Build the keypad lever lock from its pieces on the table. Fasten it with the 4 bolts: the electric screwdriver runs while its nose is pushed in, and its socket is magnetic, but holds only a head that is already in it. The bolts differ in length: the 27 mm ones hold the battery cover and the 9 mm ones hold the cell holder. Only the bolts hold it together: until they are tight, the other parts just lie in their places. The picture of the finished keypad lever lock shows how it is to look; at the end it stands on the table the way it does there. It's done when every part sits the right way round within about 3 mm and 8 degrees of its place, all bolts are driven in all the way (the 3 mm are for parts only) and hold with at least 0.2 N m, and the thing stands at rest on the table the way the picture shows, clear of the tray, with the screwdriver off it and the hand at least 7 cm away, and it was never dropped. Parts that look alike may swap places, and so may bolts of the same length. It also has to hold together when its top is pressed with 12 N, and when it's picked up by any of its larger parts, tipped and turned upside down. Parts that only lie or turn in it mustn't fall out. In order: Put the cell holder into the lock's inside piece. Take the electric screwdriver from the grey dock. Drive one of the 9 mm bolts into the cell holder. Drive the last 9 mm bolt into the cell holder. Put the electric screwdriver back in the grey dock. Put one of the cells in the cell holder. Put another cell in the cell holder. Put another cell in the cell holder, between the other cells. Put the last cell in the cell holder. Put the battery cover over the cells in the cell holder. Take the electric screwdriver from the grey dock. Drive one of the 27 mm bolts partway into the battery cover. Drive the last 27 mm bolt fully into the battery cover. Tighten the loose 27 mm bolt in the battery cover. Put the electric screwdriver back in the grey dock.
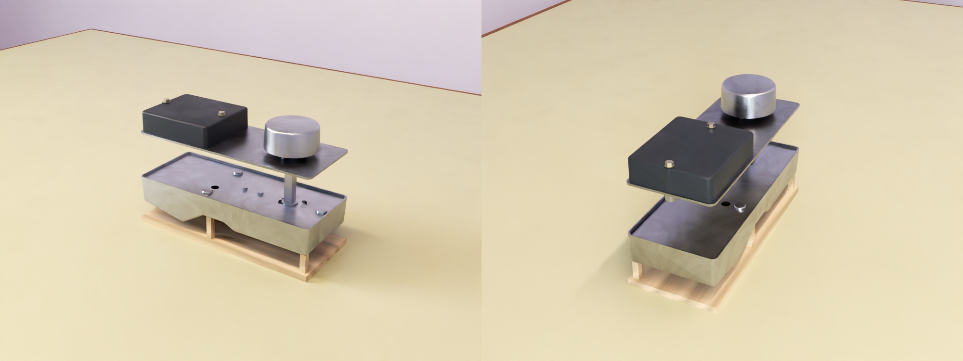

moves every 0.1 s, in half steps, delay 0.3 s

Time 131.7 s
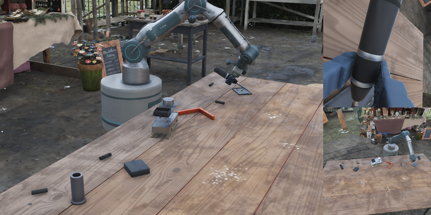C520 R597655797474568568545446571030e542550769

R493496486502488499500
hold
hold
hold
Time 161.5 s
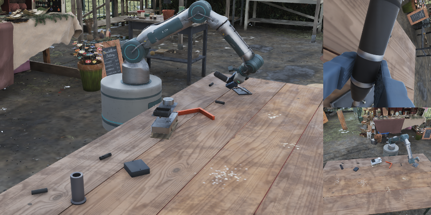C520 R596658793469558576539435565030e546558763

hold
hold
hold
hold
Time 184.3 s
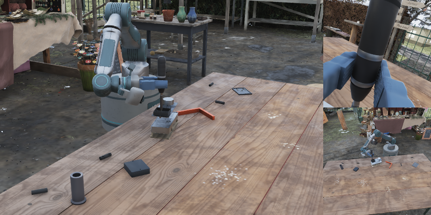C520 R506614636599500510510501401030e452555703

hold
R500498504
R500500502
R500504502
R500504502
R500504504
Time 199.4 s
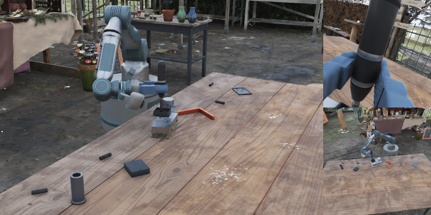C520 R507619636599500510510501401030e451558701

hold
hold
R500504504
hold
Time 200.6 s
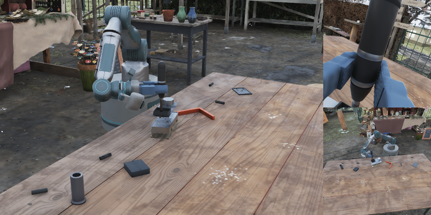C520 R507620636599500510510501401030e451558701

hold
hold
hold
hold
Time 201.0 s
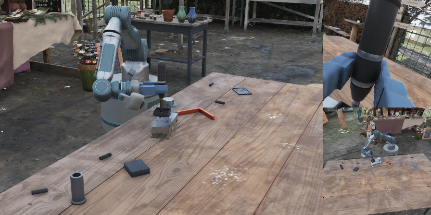C520 R506620636599500510510501401030e451558701

R500504502
hold
R500502502
hold
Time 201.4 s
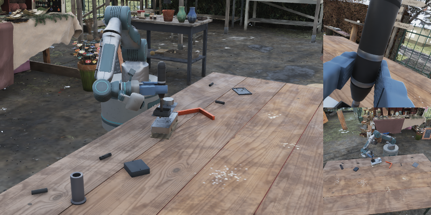C520 R507620636599500511511501401030e451559700

hold
R500504502
hold
hold
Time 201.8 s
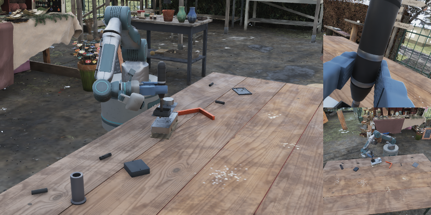C520 R507620636599500510510501401030e451558701

R500502504
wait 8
R500498502
R500492502
R500488502
R500484502
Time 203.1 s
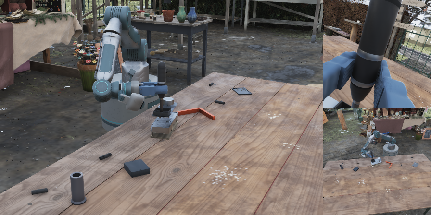C520 R506620636599500510510501401030e451558701

R498472502
R498462502
R498472504
hold
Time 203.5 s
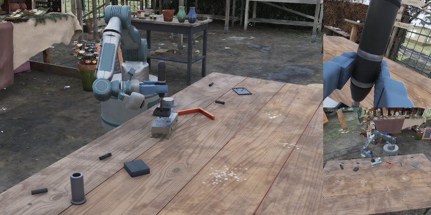C520 R507617636599500510510501401030e452557702

hold
hold
hold
hold
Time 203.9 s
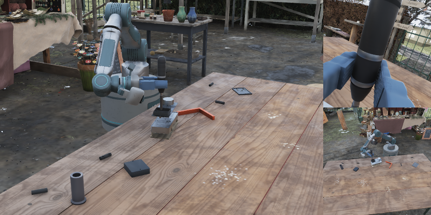C520 R506614636599500510510501401030e452555703

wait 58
R502486504
R505468508496498502500
R512458521489494507500
R522462538480488516500
R531474548474484520500
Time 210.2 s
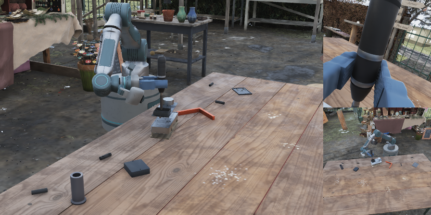C520 R507611636599501511511499401030e452554704

R533480551472482520500
R531486549472482518500
R532486550472480518500
R532488549470480518500
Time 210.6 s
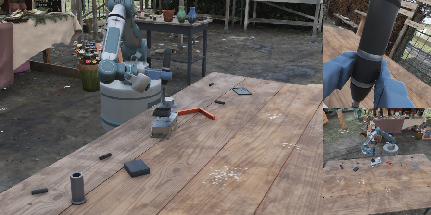C520 R513607645597516520523484404030e456545711

R532490551470478517500
R529490549471478516500
R530490546473476517500
R528490543472476515500
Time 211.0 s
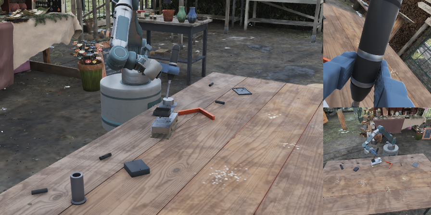C520 R519605654591531527536470412030e461537718

R529492542474476514500
R527494540473476512500
R526494540474474512500
R524496542474474511500
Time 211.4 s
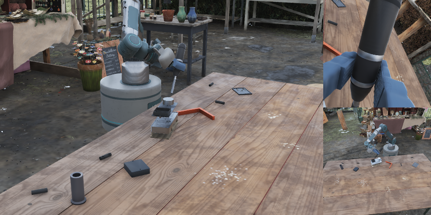C520 R525604662582546534554458427030e467532725

R525498544474472511500
R523498542474472510500
R524498540474472510500
R523498538476472510500
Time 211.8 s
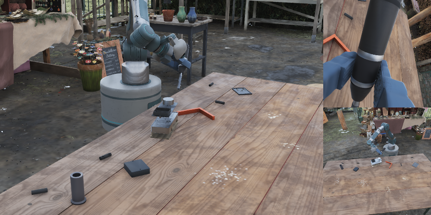C520 R531605670571559538569451447030e471527731

R524498538476470509500
R523498539478470509500
R522498540477470508500
R520500541477470508500
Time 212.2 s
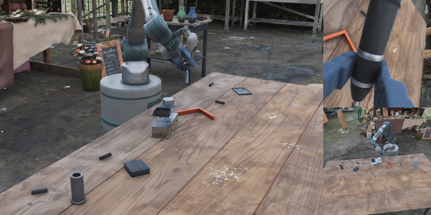C520 R536605678558571540581449472030e476524737

R522502539479468507500
R521502538478468506500
R523502537478468507500
R523500537480468505500
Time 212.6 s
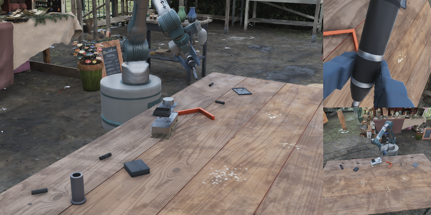C520 R540606685546580539587451499030e479522744

R523502536481466506500
R521504534481466505500
R523502534480466506500
R524500532480468505500
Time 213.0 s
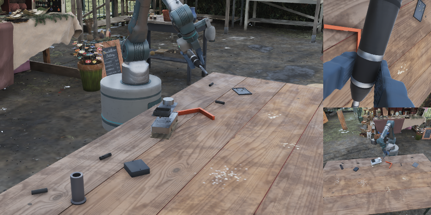C520 R546608693532588535585457530030e482520749

R523500532482466504500
R521502531483466504500
R522502532484466505500
R522502532484466504500
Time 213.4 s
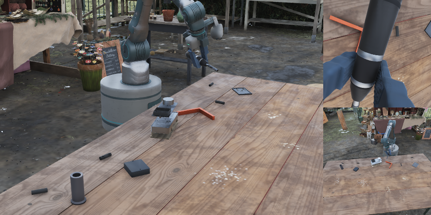C520 R551609699521593529576466555030e485519754

R523502533482466505500
R522502533483464505500
R522502532485464505500
R523504531484464504500
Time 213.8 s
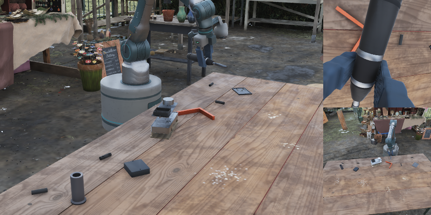C520 R555610704513596523563474573030e487518758

R522502531485464504500
R521502532485464503500
R522502531486466503500
R521502532486466504500
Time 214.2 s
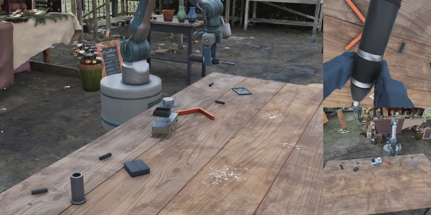C520 R560612710505599514542485589030e490517762

R524500529484464504500
R523500529485462505500
R523502530486464503500
R524502531486464504500
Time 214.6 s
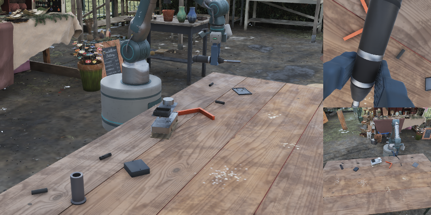C520 R565613716500600505519495598030e491517766

R522504531486464505500
R521504530486464504500
R521504528488464503500
R523502528487462504500
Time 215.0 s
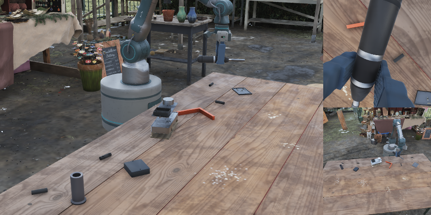C520 R570614722497600494492505600030e493517769

R526502529486462505500
R526502530488464504500
R525500532487464505500
R525498531487464504500
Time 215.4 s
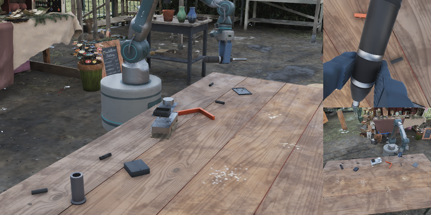C520 R575616727497599484466514593030e495517772

R525500532488464504500
R524500532488464504500
R523502532488462506500
R524502533487462505500
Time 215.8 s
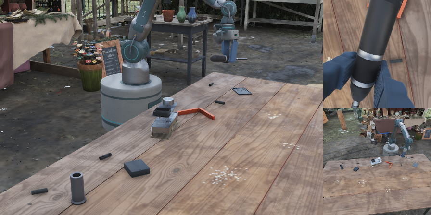C520 R581617734499597474441520578030e497517776

R523506530487464504500
R524506529487464506500
R524506530487464506500
R526504531487464506500
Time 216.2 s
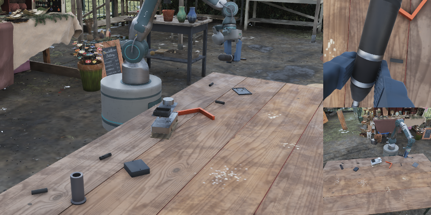C520 R587619741504594466422524557030e499518779

R523504531487464505500
R522504529487462506500
R524506529487462505500
R524508530487464506500
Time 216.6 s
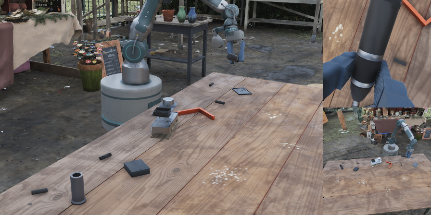C520 R592620746508591460410524536030e501518782

R524508532487464505500
R523506533487464506500
R525504534486464505500
R529506533488464506500
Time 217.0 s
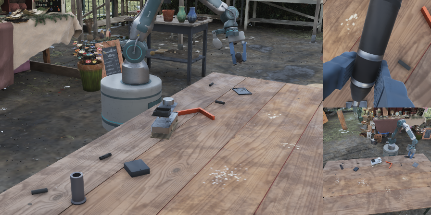C520 R598623753516587454402521505030e503519785

R529506531488464506500
R529508531487464507500
R527508535485464506500
R526508537486464505500
